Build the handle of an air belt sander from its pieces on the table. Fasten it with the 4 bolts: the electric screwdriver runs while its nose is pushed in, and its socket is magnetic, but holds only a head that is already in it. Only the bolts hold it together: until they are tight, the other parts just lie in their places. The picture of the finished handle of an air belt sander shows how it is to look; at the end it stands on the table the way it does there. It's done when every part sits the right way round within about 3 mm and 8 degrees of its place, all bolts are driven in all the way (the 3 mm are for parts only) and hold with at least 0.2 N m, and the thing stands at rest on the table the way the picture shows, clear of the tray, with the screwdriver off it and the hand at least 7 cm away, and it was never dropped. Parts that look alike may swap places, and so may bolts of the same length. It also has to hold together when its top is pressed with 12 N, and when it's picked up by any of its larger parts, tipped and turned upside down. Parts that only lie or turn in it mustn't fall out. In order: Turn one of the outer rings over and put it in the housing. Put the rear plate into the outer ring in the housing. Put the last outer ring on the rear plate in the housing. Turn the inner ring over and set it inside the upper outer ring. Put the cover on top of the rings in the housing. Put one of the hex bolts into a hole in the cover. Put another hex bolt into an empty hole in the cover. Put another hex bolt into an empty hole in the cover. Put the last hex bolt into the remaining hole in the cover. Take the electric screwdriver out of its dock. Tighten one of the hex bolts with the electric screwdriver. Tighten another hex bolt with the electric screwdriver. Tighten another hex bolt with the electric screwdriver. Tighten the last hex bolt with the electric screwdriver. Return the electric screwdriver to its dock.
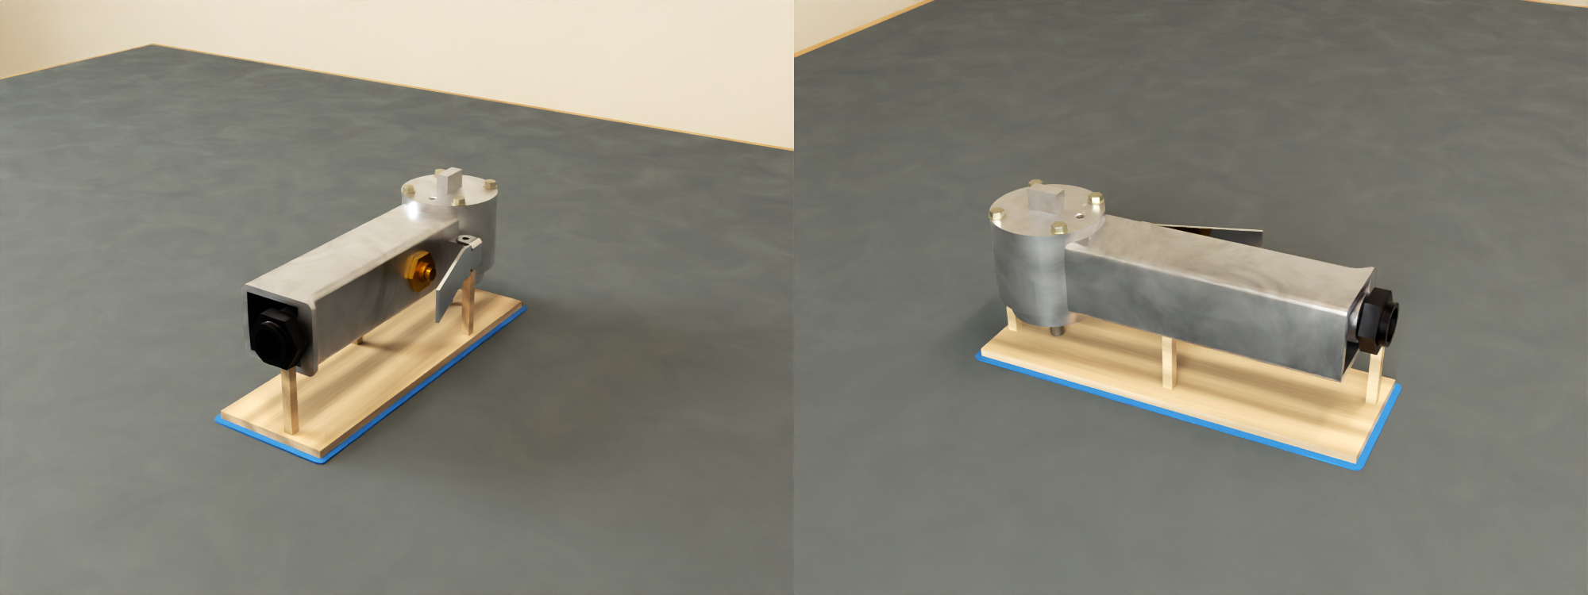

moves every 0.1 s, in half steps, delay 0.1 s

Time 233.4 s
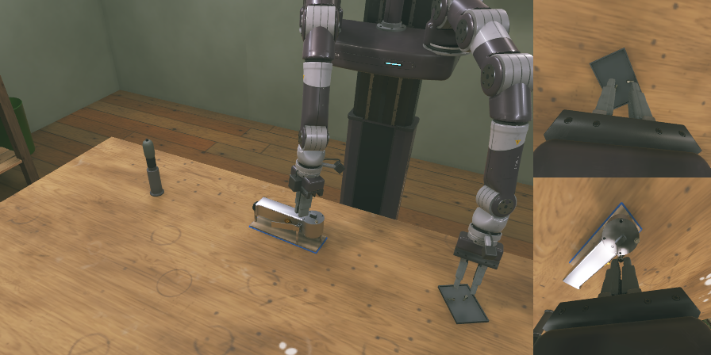C534 R522687479490599495546500411009e531570518 L619704426484595474414499551027e627584467

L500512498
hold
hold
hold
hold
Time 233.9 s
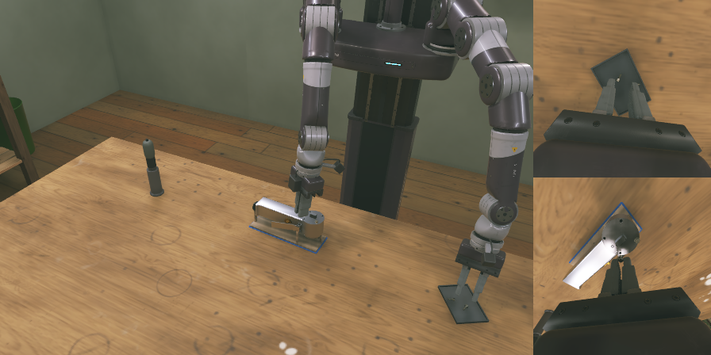C534 R522687479490599495546500411009e531570518 L620707424483595473416501555027e628589468

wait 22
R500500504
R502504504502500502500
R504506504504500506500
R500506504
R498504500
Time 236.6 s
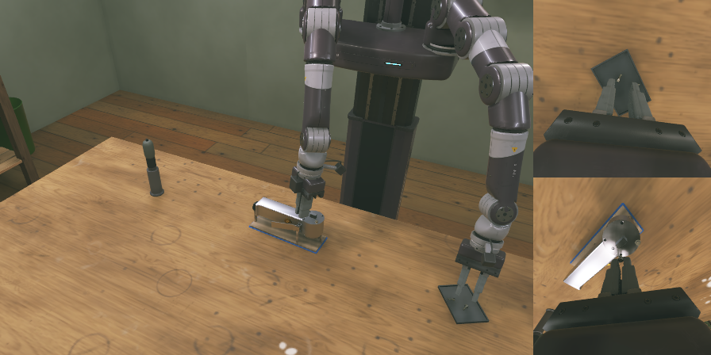C534 R522688479488599497546503411009e533572517 L620707424483595473416501554027e628589468

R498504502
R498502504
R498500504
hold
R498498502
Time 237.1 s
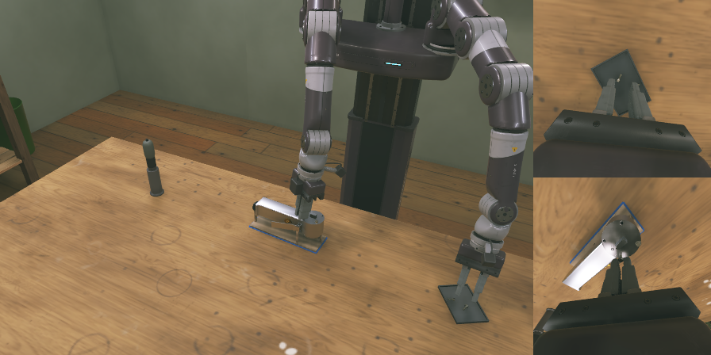C534 R522689479488599497546503411009e533573517 L620707424483595473416501554027e628589468

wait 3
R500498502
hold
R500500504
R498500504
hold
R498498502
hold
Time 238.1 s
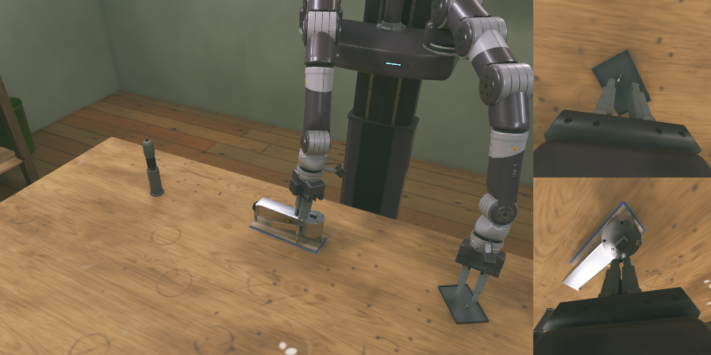C534 R522690479488599497546503411009e532573517 L620707424483595473416501554027e628589468

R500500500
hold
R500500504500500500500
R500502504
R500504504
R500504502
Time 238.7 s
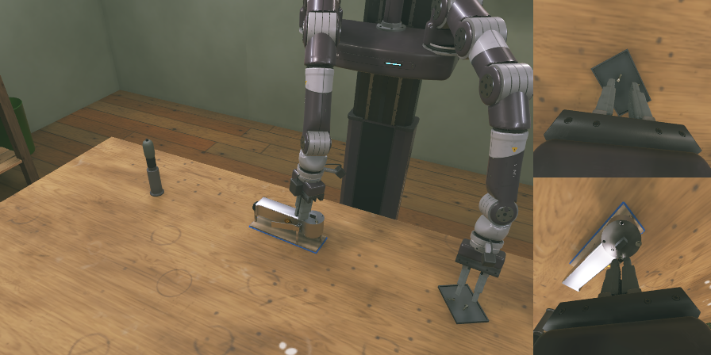C534 R522690479488599498546503411009e532574517 L620707424483595473416501554027e628589468

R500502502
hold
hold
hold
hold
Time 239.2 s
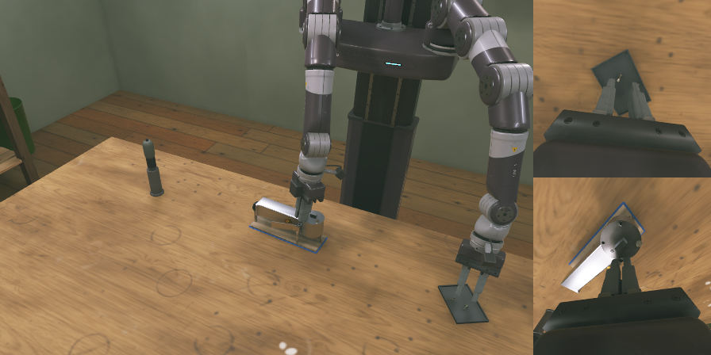C534 R522691479488599498546503411009e533575517 L620707424483595473416501554027e628589468

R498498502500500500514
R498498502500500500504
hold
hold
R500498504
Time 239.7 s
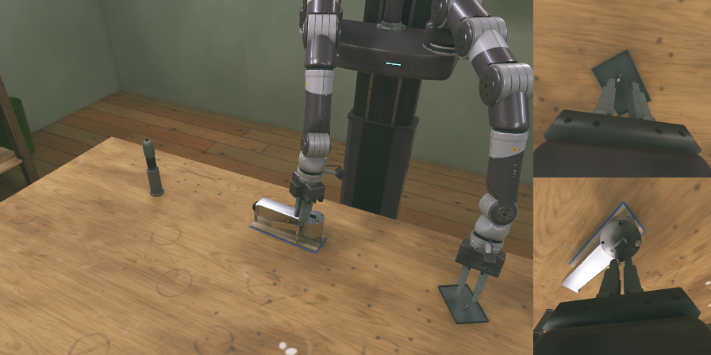C534 R522691479488599498546504411013e532575517 L620707424483595473416501554027e628589468

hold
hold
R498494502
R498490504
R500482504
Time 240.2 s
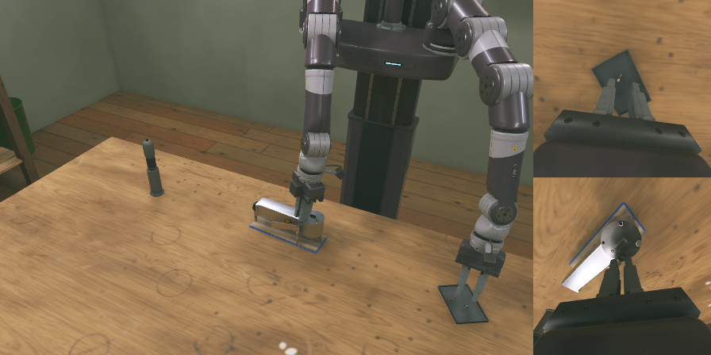C534 R522691479488599498546504411013e532575517 L620707424483595473416501554027e628589468

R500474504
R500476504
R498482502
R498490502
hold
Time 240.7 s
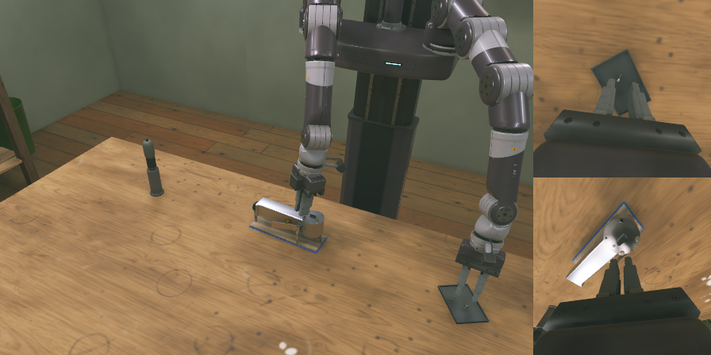C534 R522686479488599497546503411013e532569517 L620707424483595473416501554027e628589468

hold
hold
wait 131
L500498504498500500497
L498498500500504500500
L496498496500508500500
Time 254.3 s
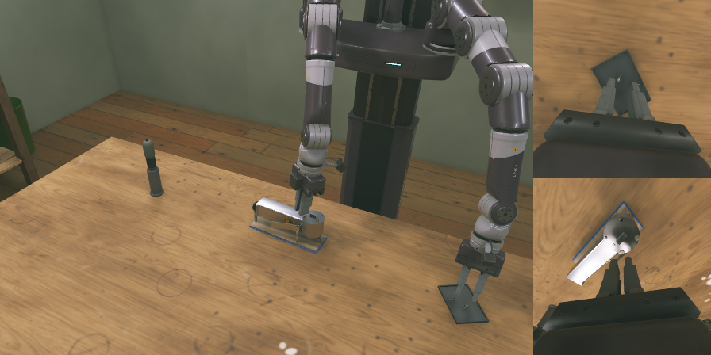C534 R522685479488599498546504411013e532569517 L620707424483595473416501555024e628589468

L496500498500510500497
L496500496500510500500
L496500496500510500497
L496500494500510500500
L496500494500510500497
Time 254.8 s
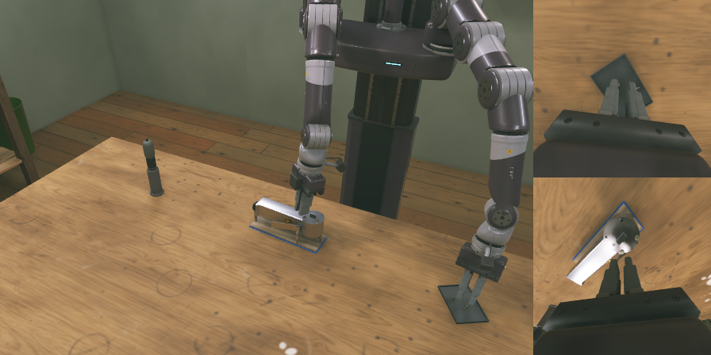C534 R522685479488599498546504411013e532569517 L619708422481595475422500563018e628591469

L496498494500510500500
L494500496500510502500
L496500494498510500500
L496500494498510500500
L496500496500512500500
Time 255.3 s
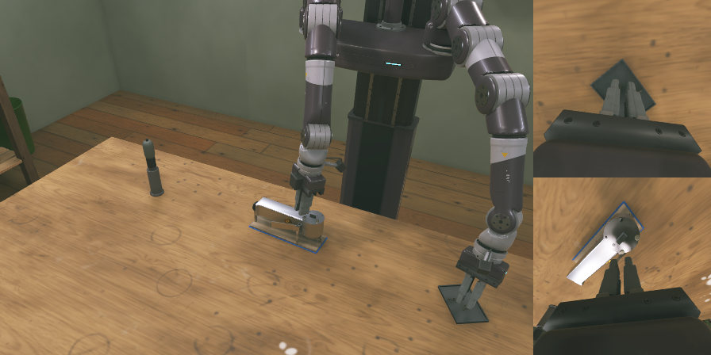C534 R522685479488599498546504411013e532569517 L618709420478595477429500570015e628595470

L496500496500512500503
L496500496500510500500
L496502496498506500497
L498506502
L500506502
